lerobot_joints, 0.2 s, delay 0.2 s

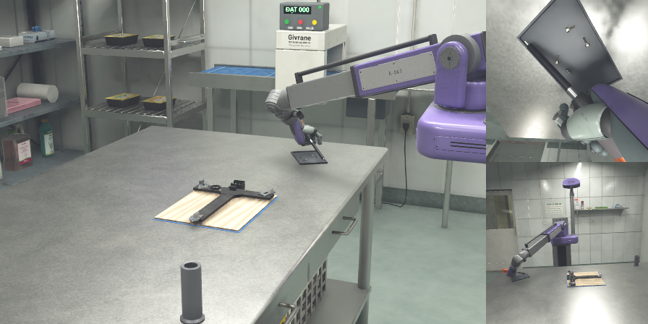R joints 28 73 273 -45 -83 -59, 565 -467 59, -68 -72 -15, 21 0 -98, 0, tips 36 65 102, 19 32 74, 6 29 74, -8 25 70, -20 27 71. Torso joints 684. Base. Camera -70 1789 652, 37 -89 -28, -92 -38 -1
{"j1.pos": 27.7, "j2.pos": 72.7, "j3.pos": 273.5, "j4.pos": -44.6, "j5.pos": -83.4, "j6.pos": -59.5, "grip.pos": 0, "thumb_x.pos": 35.8, "thumb_y.pos": 65.3, "thumb_z.pos": 101.7, "index_x.pos": 19.0, "index_y.pos": 31.5, "index_z.pos": 73.6, "middle_x.pos": 5.7, "middle_y.pos": 28.8, "middle_z.pos": 74.0, "ring_x.pos": -8.2, "ring_y.pos": 25.5, "ring_z.pos": 70.1, "little_x.pos": -20.3, "little_y.pos": 27.0, "little_z.pos": 70.6, "t1.pos": 684.4, "forward.pos": 0.0, "left.pos": 0.0, "turn_left.pos": 0.0}

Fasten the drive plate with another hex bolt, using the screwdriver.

{"j1.pos": 23.6, "j2.pos": 75.0, "j3.pos": 246.3, "j4.pos": -43.3, "j5.pos": -82.0, "j6.pos": -57.6, "grip.pos": 0, "thumb_x.pos": 33.9, "thumb_y.pos": 68.3, "thumb_z.pos": 100.6, "index_x.pos": 19.2, "index_y.pos": 31.2, "index_z.pos": 69.6, "middle_x.pos": 5.8, "middle_y.pos": 28.8, "middle_z.pos": 73.0, "ring_x.pos": -9.1, "ring_y.pos": 28.5, "ring_z.pos": 53.2, "little_x.pos": -17.1, "little_y.pos": 27.0, "little_z.pos": 50.7, "t1.pos": 684.5, "forward.pos": 0.0, "left.pos": 0.0, "turn_left.pos": 0.0}
